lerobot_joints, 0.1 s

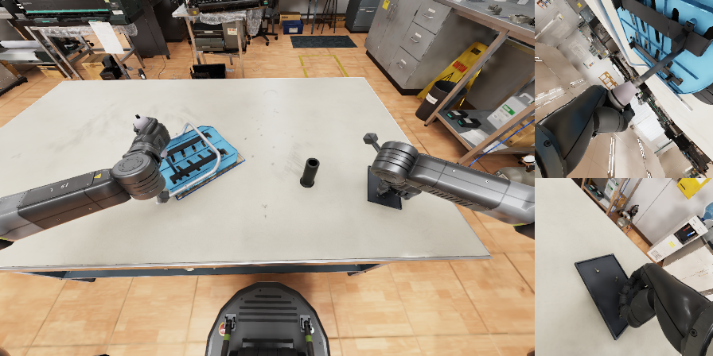R joints 79 61 -83 116 46 -109 128, 456 -370 767, 2 -2 -100, 23 -97 3, 0, tips 18 40 106, 19 53 108, 7 45 64, -10 42 57, -21 41 52. L joints 73 65 -77 127 -7 -83 -1, 547 366 920, 51 85 -10, -85 52 12, 0, tips 36 -63 103, 20 -35 72, 5 -34 71, -9 -30 66, -21 -29 65. Torso joints 180. Base. Camera 156 1 1251, 59 1 -81, 1 -100 0
{"right_j1.pos": 79.2, "right_j2.pos": 61.3, "right_j3.pos": -82.6, "right_j4.pos": 116.0, "right_j5.pos": 46.3, "right_j6.pos": -109.2, "right_j7.pos": 127.8, "right_grip.pos": 0, "right_thumb_x.pos": 17.7, "right_thumb_y.pos": 40.0, "right_thumb_z.pos": 106.1, "right_index_x.pos": 19.0, "right_index_y.pos": 52.7, "right_index_z.pos": 107.8, "right_middle_x.pos": 6.8, "right_middle_y.pos": 44.6, "right_middle_z.pos": 64.4, "right_ring_x.pos": -9.7, "right_ring_y.pos": 42.1, "right_ring_z.pos": 57.3, "right_little_x.pos": -21.4, "right_little_y.pos": 41.2, "right_little_z.pos": 51.9, "left_j1.pos": 73.4, "left_j2.pos": 64.7, "left_j3.pos": -77.4, "left_j4.pos": 127.4, "left_j5.pos": -7.2, "left_j6.pos": -83.5, "left_j7.pos": -1.0, "left_grip.pos": 0, "left_thumb_x.pos": 35.7, "left_thumb_y.pos": -62.8, "left_thumb_z.pos": 102.9, "left_index_x.pos": 19.6, "left_index_y.pos": -35.2, "left_index_z.pos": 71.6, "left_middle_x.pos": 5.0, "left_middle_y.pos": -33.8, "left_middle_z.pos": 71.0, "left_ring_x.pos": -9.0, "left_ring_y.pos": -30.0, "left_ring_z.pos": 65.6, "left_little_x.pos": -21.3, "left_little_y.pos": -28.5, "left_little_z.pos": 65.1, "t1.pos": 179.7, "forward.pos": 0.0, "left.pos": 0.0, "turn_left.pos": 0.0}

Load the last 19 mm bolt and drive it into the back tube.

{"right_j1.pos": 79.2, "right_j2.pos": 61.3, "right_j3.pos": -82.6, "right_j4.pos": 116.0, "right_j5.pos": 46.3, "right_j6.pos": -109.2, "right_j7.pos": 127.8, "right_grip.pos": 0, "right_thumb_x.pos": 18.3, "right_thumb_y.pos": 43.1, "right_thumb_z.pos": 104.8, "right_index_x.pos": 19.5, "right_index_y.pos": 49.1, "right_index_z.pos": 105.8, "right_middle_x.pos": 6.8, "right_middle_y.pos": 44.3, "right_middle_z.pos": 65.1, "right_ring_x.pos": -10.6, "right_ring_y.pos": 41.7, "right_ring_z.pos": 57.7, "right_little_x.pos": -21.1, "right_little_y.pos": 41.2, "right_little_z.pos": 51.9, "left_j1.pos": 73.3, "left_j2.pos": 64.6, "left_j3.pos": -77.5, "left_j4.pos": 127.4, "left_j5.pos": -7.5, "left_j6.pos": -83.6, "left_j7.pos": -0.8, "left_grip.pos": 0, "left_thumb_x.pos": 34.2, "left_thumb_y.pos": -64.9, "left_thumb_z.pos": 101.6, "left_index_x.pos": 21.6, "left_index_y.pos": -45.2, "left_index_z.pos": 54.6, "left_middle_x.pos": 4.7, "left_middle_y.pos": -44.8, "left_middle_z.pos": 56.0, "left_ring_x.pos": -10.6, "left_ring_y.pos": -43.1, "left_ring_z.pos": 54.7, "left_little_x.pos": -22.1, "left_little_y.pos": -40.6, "left_little_z.pos": 47.1, "t1.pos": 179.6, "forward.pos": -0.1, "left.pos": 0.1, "turn_left.pos": 0.0}
